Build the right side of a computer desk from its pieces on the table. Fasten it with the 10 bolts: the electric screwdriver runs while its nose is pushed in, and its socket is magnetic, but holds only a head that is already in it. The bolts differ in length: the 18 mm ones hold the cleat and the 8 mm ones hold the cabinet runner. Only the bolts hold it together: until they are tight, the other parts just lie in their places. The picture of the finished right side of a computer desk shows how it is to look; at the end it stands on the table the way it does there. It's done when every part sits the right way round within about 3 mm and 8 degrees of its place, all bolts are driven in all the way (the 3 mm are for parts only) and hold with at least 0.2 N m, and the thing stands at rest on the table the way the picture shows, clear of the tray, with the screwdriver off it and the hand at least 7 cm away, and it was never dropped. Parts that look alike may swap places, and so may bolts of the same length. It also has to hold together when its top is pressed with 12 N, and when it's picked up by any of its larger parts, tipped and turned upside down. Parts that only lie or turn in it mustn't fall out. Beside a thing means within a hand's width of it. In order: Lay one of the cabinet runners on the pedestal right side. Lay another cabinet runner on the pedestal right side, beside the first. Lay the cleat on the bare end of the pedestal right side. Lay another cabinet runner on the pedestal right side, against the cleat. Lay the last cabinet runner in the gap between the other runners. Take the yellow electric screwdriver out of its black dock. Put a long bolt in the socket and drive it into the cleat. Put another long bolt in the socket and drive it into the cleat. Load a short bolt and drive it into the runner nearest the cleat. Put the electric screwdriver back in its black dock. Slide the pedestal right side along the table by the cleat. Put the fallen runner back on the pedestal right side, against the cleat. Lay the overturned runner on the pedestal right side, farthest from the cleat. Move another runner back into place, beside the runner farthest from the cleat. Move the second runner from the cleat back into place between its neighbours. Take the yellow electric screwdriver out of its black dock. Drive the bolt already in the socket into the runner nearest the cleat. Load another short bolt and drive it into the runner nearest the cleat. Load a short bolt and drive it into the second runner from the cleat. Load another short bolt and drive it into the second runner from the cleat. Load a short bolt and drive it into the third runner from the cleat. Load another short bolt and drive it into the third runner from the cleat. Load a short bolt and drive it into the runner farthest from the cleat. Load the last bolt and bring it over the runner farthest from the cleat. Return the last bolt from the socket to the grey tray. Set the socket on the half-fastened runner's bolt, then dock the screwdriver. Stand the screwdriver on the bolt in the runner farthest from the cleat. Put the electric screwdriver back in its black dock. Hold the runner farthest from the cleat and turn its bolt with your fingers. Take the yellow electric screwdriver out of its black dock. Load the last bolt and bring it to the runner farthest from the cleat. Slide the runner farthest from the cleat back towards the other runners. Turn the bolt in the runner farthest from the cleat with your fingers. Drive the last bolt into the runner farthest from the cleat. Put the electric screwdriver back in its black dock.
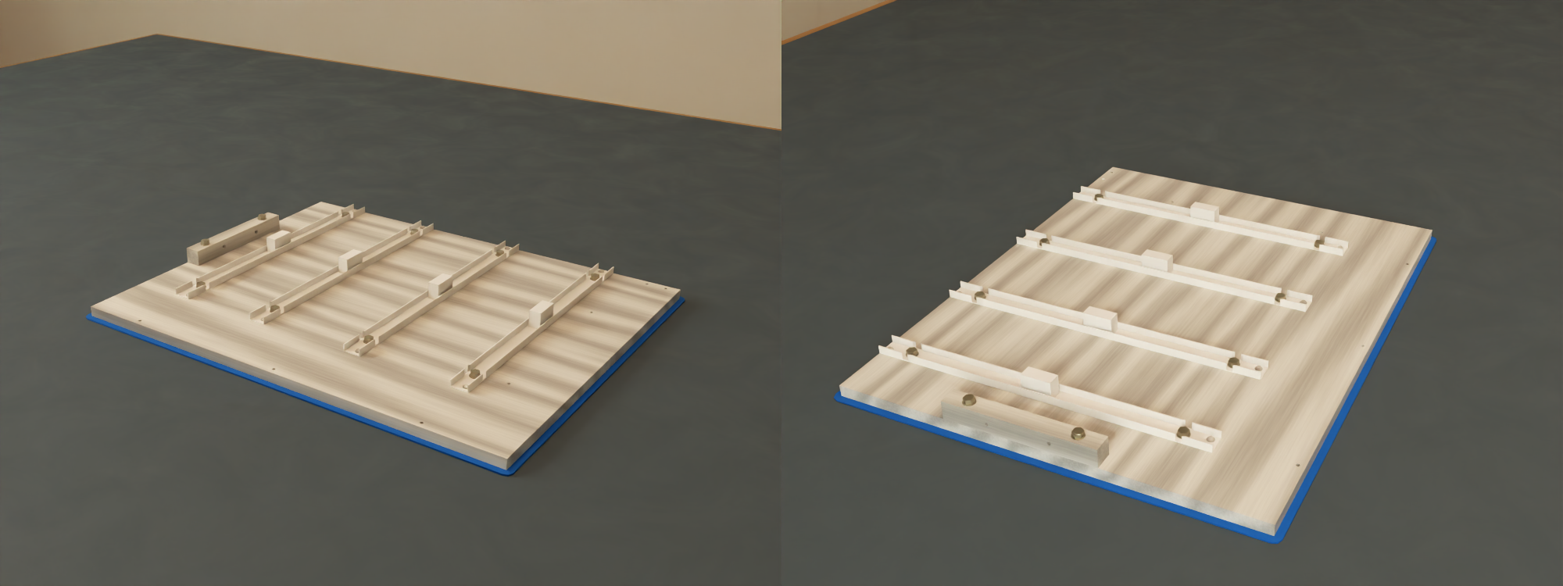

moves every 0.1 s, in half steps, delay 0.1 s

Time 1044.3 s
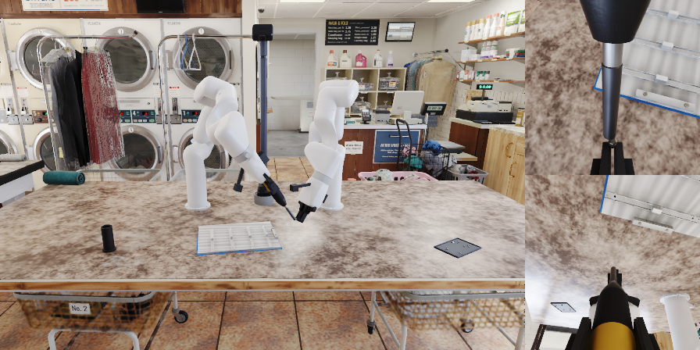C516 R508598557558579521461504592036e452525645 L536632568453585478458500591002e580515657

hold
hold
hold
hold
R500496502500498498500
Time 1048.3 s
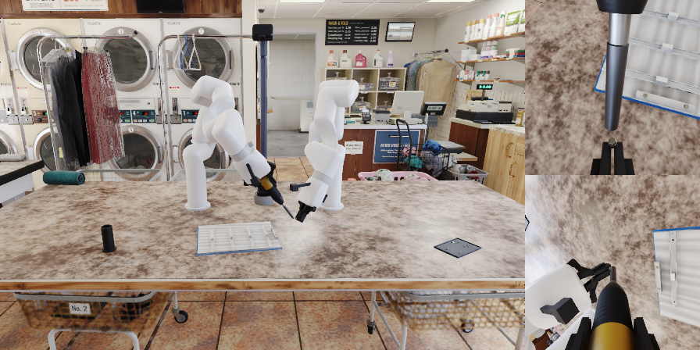C516 R505596557556579526417556508036e449524642 L536632568453585478458500591002e580515658

hold
hold
hold
hold
hold
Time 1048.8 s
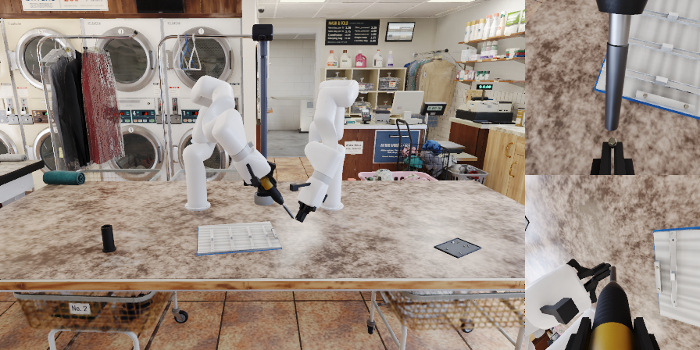C516 R505596557556579526417556508036e449524642 L536632568453585478458500591002e580515658

hold
hold
hold
hold
hold
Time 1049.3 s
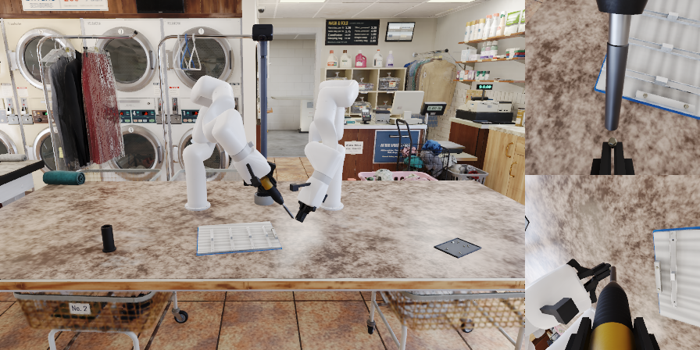C516 R505596557556579526417556508036e449524642 L536632568453585478458500591002e580515658

hold
hold
hold
hold
hold
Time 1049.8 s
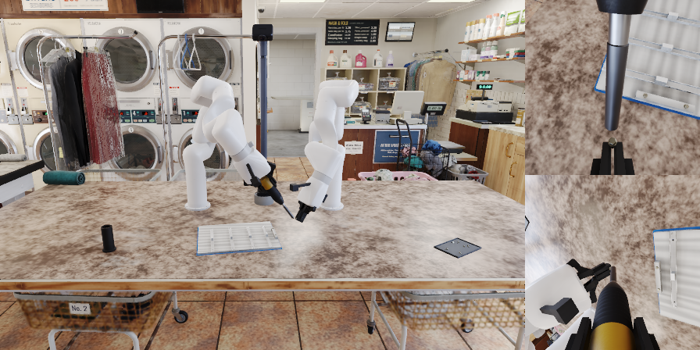C516 R505596557556579526417556508036e449524642 L536632568453585478458500591002e580515658

hold
hold
hold
hold
hold
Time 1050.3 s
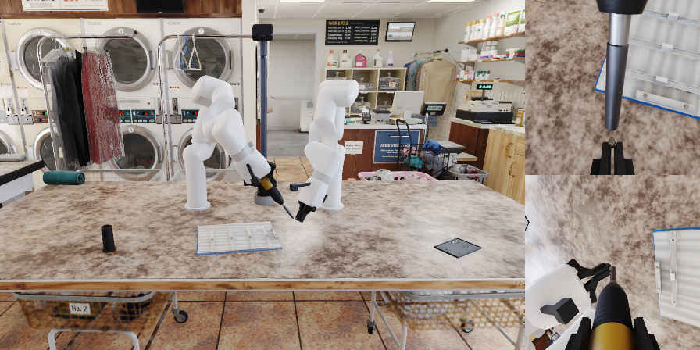C516 R505596557556579526417556508036e449524642 L536632568453585478458500591002e580515658

hold
hold
hold
hold
hold
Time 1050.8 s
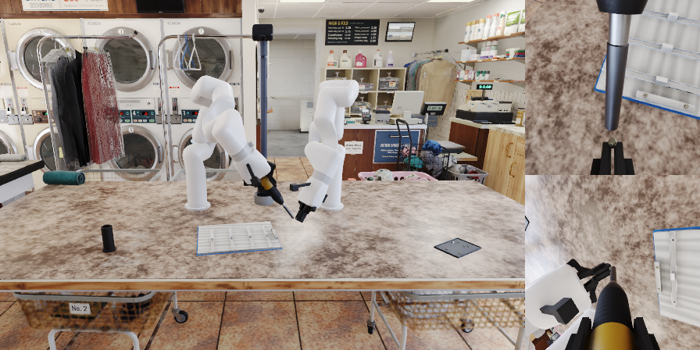C516 R505596557556579526417556508036e449524642 L536632568453585478458500591002e580515658

hold
hold
hold
hold
hold
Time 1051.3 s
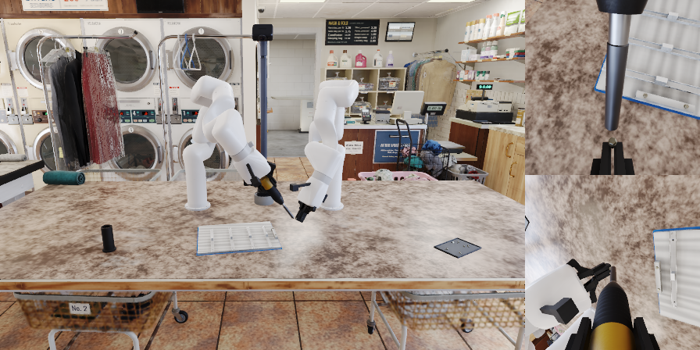C516 R505596557556579526417556508036e449524642 L536632568453585478458500591002e580515658

hold
hold
hold
hold
hold
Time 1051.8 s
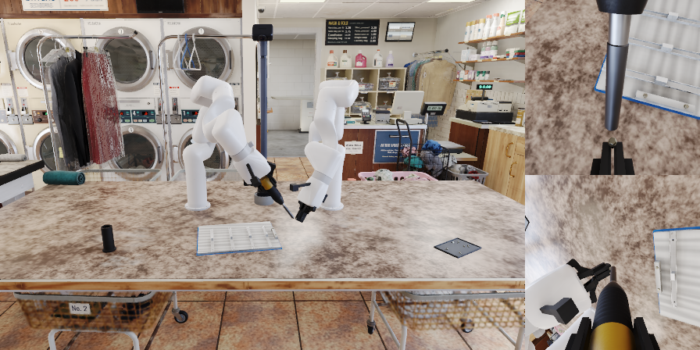C516 R505596557556579526417556508036e449524642 L536632568453585478458500591002e580515658

hold
hold
hold
hold
hold
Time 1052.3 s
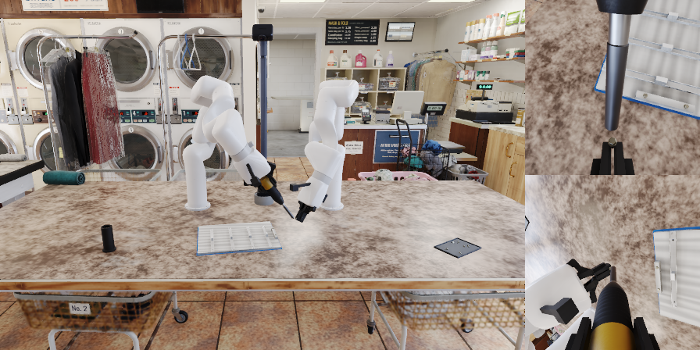C516 R505596557556579526417556508036e449524642 L536632568453585478458500591002e580515658

hold
hold
hold
hold
hold
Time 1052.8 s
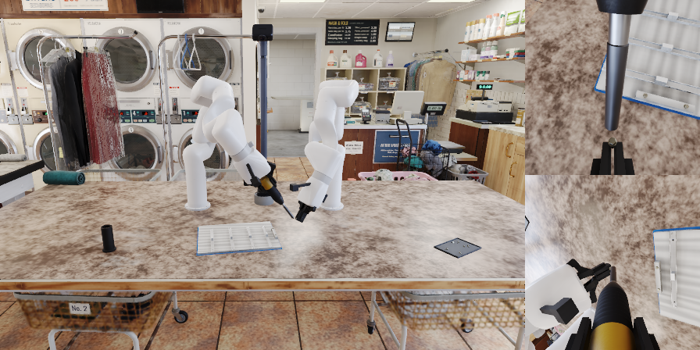C516 R505596557556579526417556508036e449524642 L536632568453585478458500591002e580515658

hold
hold
hold
hold
hold
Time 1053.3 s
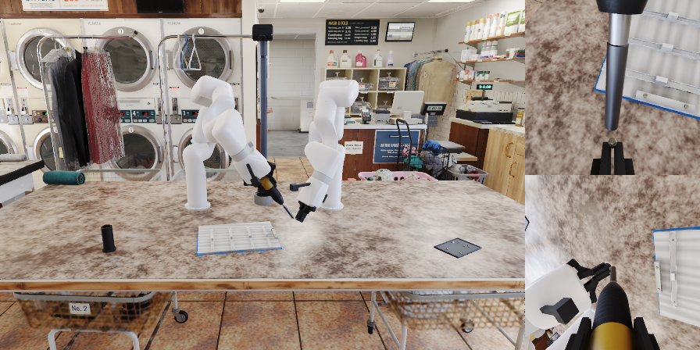C516 R505596557556579526417556508036e449524642 L536632568453585478458500591002e580515658

hold
hold
hold
hold
hold
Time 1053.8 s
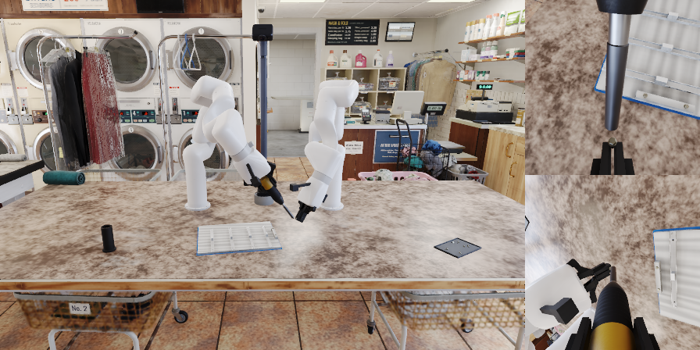C516 R505596557556579526417556508036e449524642 L536632568453585478458500591002e580515658

hold
hold
hold
hold
hold
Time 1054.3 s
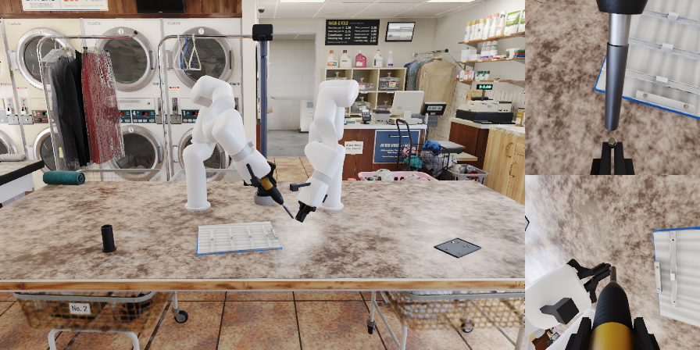C516 R505596557556579526417556508036e449524642 L536632568453585478458500591002e580515658

hold
hold
hold
R504498501
R505500503
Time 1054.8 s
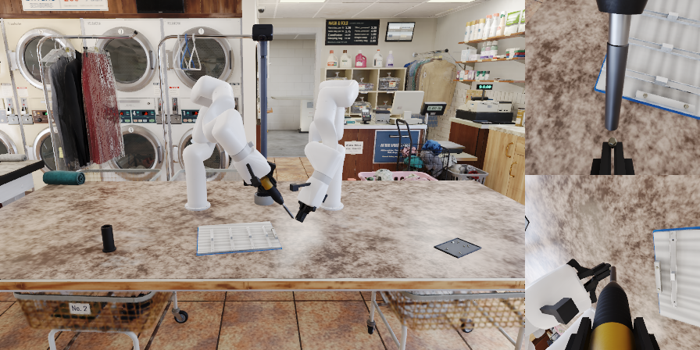C516 R505596557556579526417556508036e449524642 L536632568453585478458500591002e580515658

R507502506
R507502504
R506502501
R506504501 L500498500
R505504503500500498500
